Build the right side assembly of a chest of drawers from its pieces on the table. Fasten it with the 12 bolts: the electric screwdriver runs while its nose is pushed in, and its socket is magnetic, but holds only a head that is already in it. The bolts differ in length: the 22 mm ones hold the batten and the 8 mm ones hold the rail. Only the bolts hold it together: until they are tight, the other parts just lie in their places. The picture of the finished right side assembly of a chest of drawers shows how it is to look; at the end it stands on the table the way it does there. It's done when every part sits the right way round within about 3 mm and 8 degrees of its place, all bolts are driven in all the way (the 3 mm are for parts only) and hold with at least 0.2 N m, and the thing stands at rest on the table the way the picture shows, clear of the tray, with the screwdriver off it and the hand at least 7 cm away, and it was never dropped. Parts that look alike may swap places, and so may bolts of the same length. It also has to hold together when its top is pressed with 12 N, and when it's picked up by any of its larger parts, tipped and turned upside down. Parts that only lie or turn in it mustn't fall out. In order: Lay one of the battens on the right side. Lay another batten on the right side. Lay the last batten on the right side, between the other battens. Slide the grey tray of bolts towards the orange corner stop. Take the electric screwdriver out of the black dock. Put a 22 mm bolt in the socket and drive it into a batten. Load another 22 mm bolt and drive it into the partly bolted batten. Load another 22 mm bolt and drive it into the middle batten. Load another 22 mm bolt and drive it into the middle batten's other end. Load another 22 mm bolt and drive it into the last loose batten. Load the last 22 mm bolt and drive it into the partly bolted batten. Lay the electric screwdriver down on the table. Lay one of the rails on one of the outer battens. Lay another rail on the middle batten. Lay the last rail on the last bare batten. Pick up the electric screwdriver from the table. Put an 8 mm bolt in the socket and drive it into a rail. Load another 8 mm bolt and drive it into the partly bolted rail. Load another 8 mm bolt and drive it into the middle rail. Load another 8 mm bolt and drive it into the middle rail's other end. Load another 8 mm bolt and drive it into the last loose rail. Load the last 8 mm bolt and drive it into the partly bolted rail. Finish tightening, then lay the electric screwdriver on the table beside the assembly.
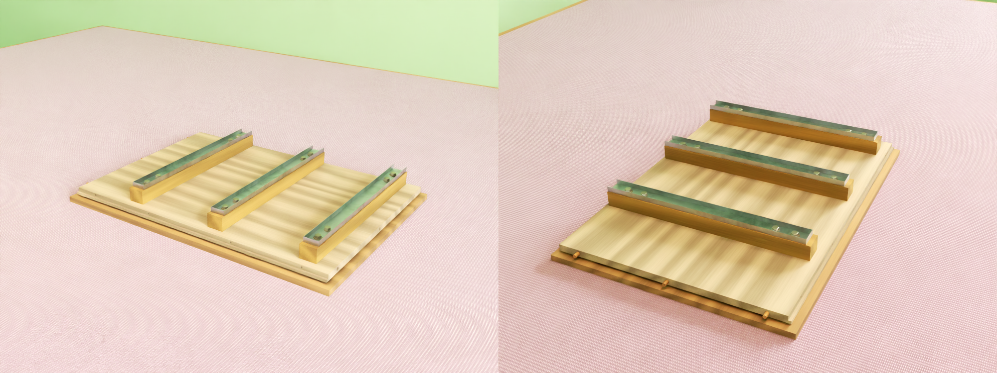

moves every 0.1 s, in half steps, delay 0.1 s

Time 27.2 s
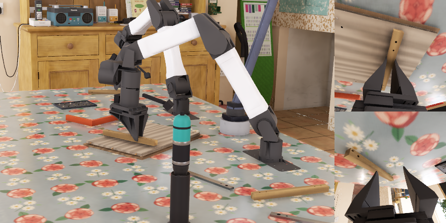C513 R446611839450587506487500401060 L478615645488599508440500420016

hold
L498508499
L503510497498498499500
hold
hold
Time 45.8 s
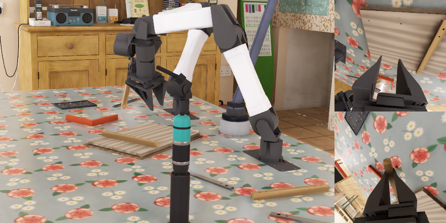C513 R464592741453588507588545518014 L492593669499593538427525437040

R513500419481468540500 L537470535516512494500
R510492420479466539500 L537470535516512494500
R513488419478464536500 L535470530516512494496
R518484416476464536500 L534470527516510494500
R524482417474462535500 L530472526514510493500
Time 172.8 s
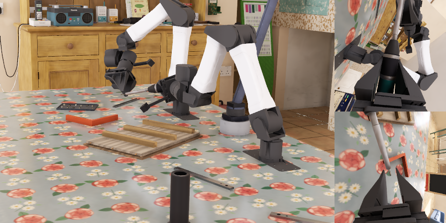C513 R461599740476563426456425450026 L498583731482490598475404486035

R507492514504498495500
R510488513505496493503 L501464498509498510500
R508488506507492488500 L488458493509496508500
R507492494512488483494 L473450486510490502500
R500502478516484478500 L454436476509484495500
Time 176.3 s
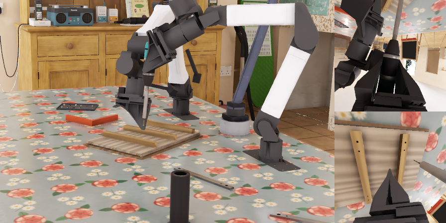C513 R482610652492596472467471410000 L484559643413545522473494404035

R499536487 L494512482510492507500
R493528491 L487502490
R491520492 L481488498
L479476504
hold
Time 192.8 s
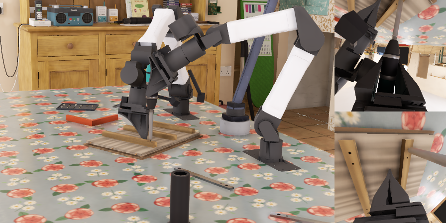C513 R483617650490595471465470411000 L486575638415550518479500402034

hold
hold
hold
L531546494
L531548494
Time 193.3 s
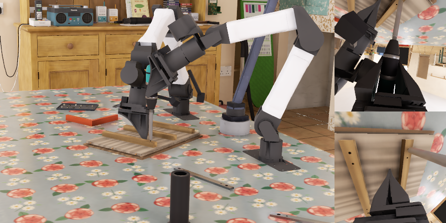C513 R483617650490595471465470411000 L486576638415550518479500402034

hold
hold
L531548494
L531550494
hold
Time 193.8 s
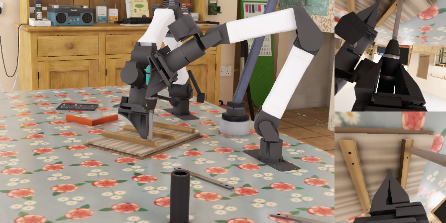C513 R483617650490595471465470411000 L486576638415550518479500402034

hold
hold
hold
L531550494
hold
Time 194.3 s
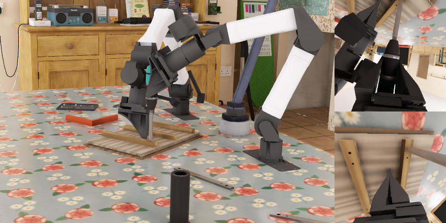C513 R483617650490595471465470411000 L486576638415550518479500402034

hold
hold
L532548492
hold
L532550492
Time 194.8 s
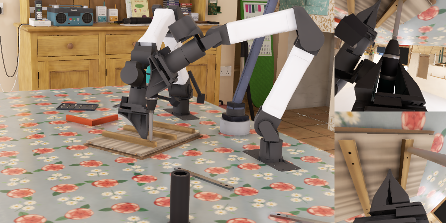C513 R483617650490595471465470411000 L486576638415550518479500402034

hold
hold
L531550494
hold
hold
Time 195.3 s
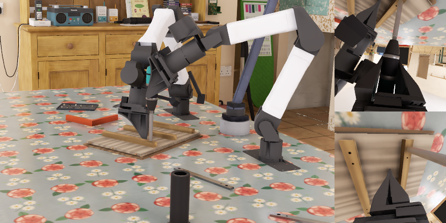C513 R483617650490595471465470411000 L486577638415550518479500402034

hold
L532550492
hold
hold
hold
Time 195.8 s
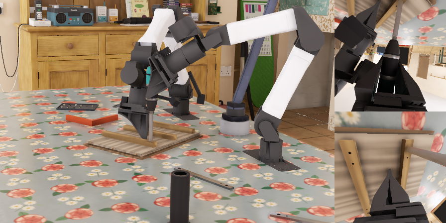C513 R483617650490595471465470411000 L486577637415550518479500402034

hold
hold
hold
hold
L533548494
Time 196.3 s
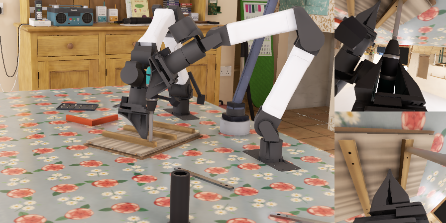C513 R483617650490595471465470411000 L486577637415550518479500402034

hold
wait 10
L531548494494502478500
R497516518 L525536493494502482500
L518522494496502490500
R496514520 L506500496498502499500
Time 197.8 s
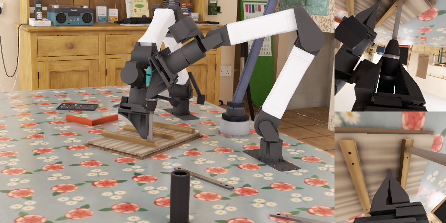C513 R483617650490595471465470411000 L486577637415549518480501402034

L494478499501502509500
L487462501502502516500
L483450504502502520500
R498516519 L481448505
L482446506
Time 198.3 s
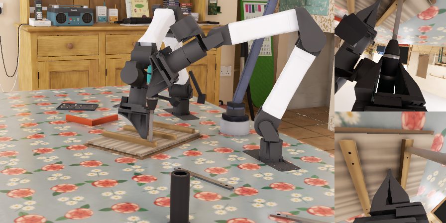C513 R483617650489595471465470412000 L486575637414547518480500402034

L488448503501502513500
L495456502501502509500
L499468502498502504500
hold
hold
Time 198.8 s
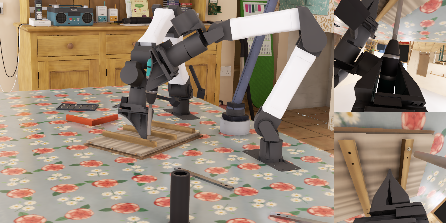C513 R483617650489595471465470412000 L486570637413546518480500402034

L496484500499500506500
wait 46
R497514516
R498508510506502501500
R497500501502502501500 L488478502
R496490498500502500500 L488470502502502512500
R497480503 L484458502501504513500
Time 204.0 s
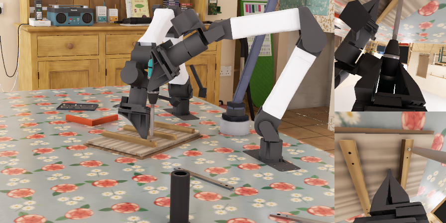C513 R483617650490595471465469412000 L487570637414547518479500402034

R492470509501502498500 L473436506500510522500
R484462522503504497500 L461418510497516532500
R465464537507510494500 L453414508494524541500
R449474554510514491500 L447412506488530549500
R436488575514520487500 L447404506483534556500
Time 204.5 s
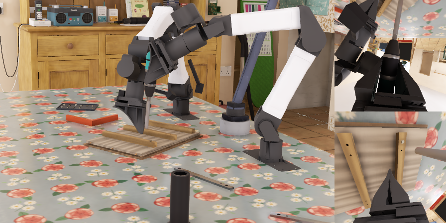C513 R479611651489595471461469413000 L484564637412542522475498403034

R431498590515524485500 L447396506479536560500
R431500601517526481500 L451394507478538562500
R435498607515526480500 L454394506475536563500
R440496611514528478500 L456398516473536564500
R448494617514528478500 L458406528471538564500
